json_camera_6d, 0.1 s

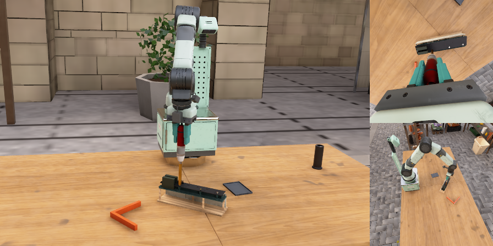R -11 59 1455, 0 94 34, 91 14 -39, 30. Camera 693, 3 -96 -26
{"arm": {"position": [-0.011, 0.059, 1.455], "rotation": [0.413, -0.305, 0.858, 0.911, 0.141, -0.388], "gripper": 0.030}}

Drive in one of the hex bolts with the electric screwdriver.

{"arm": {"position": [-0.012, 0.062, 1.458], "rotation": [0.413, -0.307, 0.857, 0.911, 0.148, -0.386], "gripper": 0.000}}
